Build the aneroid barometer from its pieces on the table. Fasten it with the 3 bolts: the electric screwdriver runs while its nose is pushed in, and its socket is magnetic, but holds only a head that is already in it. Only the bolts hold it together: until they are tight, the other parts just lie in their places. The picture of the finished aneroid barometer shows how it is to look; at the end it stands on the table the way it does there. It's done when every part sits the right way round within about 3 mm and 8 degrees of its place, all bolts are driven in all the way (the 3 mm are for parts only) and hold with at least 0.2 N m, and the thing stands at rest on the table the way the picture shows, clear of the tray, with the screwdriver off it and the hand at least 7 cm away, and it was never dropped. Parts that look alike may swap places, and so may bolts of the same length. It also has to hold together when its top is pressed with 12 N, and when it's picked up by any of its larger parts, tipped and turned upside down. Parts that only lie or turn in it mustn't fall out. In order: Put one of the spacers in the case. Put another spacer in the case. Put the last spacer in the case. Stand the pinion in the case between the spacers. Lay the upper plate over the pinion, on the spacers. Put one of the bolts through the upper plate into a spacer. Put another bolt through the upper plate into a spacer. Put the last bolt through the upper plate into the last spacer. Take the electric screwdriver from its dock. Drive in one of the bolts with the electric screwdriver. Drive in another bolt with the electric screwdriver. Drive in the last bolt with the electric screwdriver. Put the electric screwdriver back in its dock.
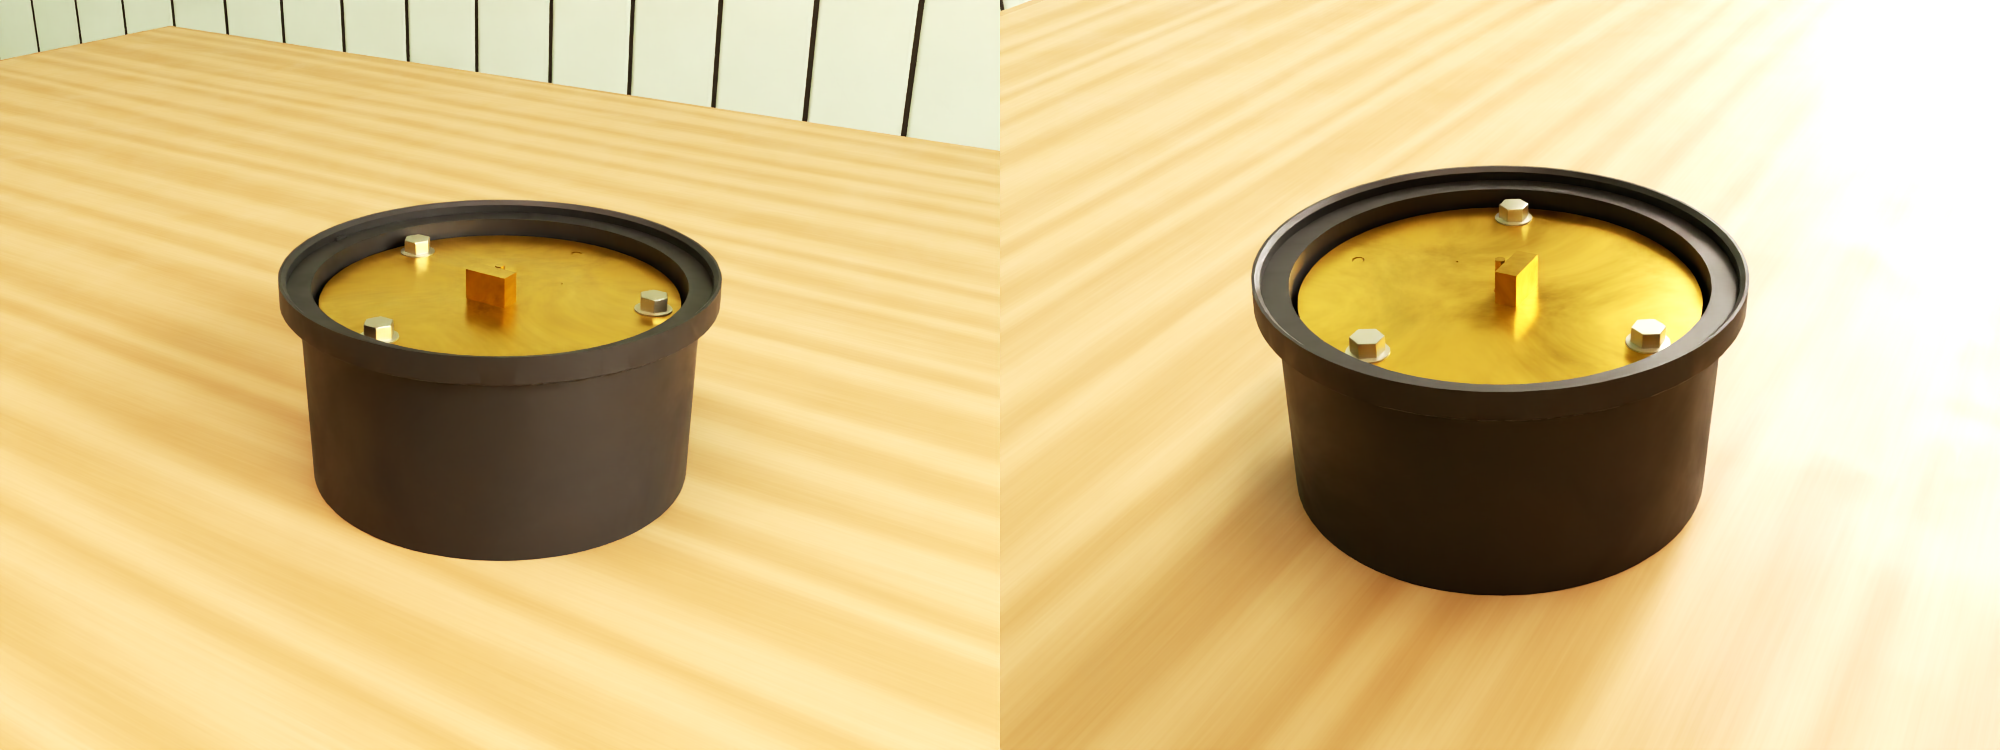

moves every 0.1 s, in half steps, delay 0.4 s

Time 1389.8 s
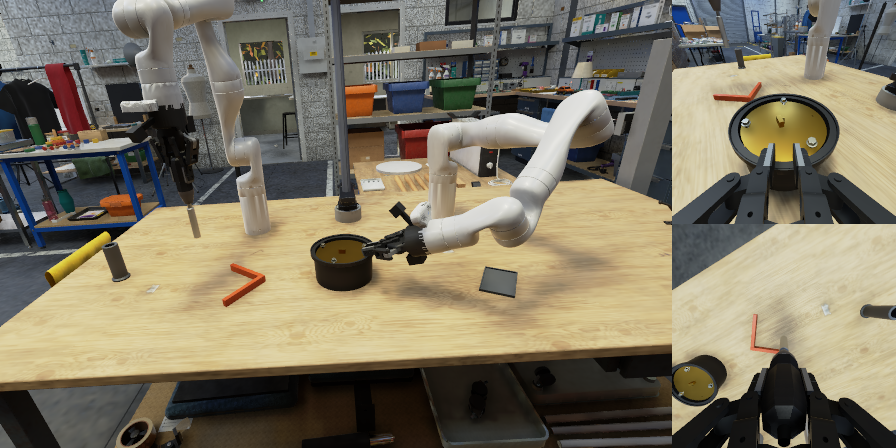C523 R415550443499600501408499540033e420450519 L514602441418537545548499588020e633532445

R598510514500482500500
R596510518500482498500
R597510520500482498500
R597512522500482500500
R595512522500484500500
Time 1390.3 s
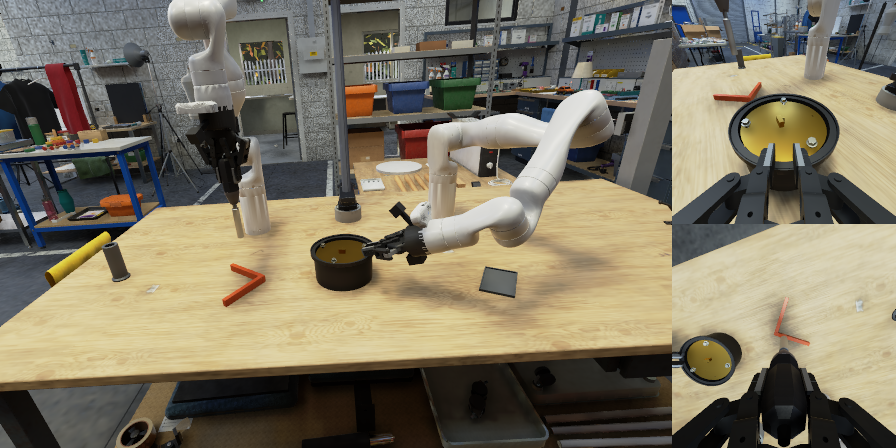C523 R441552445499600501403499525033e423450518 L514602441418537545548499588020e633532445

R595514524500484500500
R593514526500484498500
R590514529500484500500
R571514525500488500500
R552516519500490498500
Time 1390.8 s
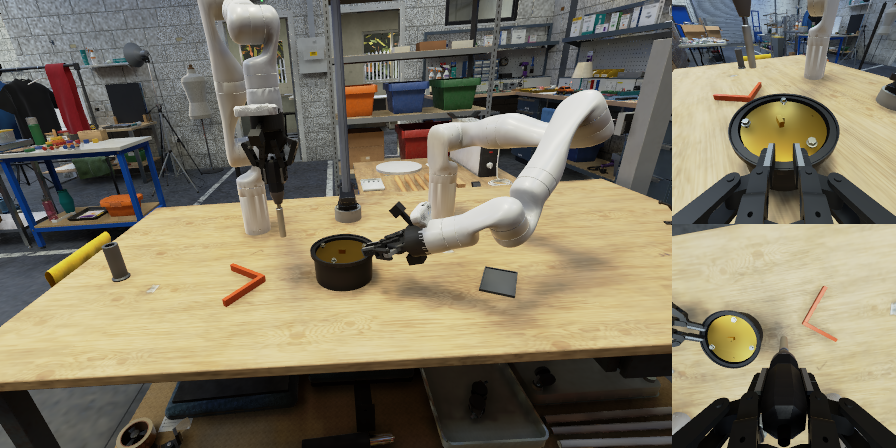C523 R466556451499600501400499509033e427451514 L514602441418537545548499588020e633532445

R527514509
R511506505
R500502500
hold
R500498498
